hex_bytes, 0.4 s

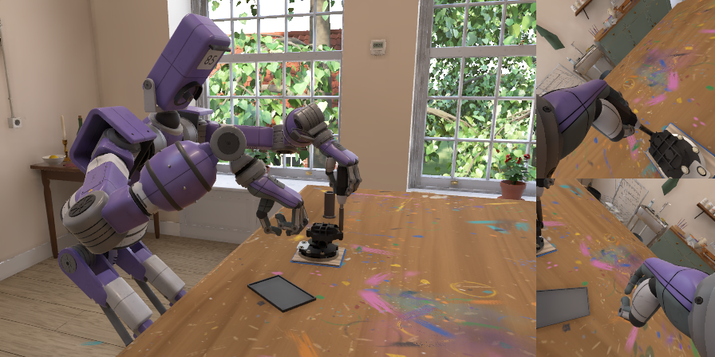R 28 312 820, 1 100 0, 100 -1 -8, 0, tips 18 36 107, 18 58 108, 6 43 74, -10 40 66. L 201 297 1139, 6 100 1, -82 4 58, 20, tips 15 -29 124, 24 -66 125, 6 -63 125, -10 -43 56. Base. Camera 1256, 0 22 97, 100 1 0

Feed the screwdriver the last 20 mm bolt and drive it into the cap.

800800800800800800FFF8008008008008008008008008008008008007FC7F984C800800800F0F7FD7DC7F27FA8117FE7F97FC802800800800800800800
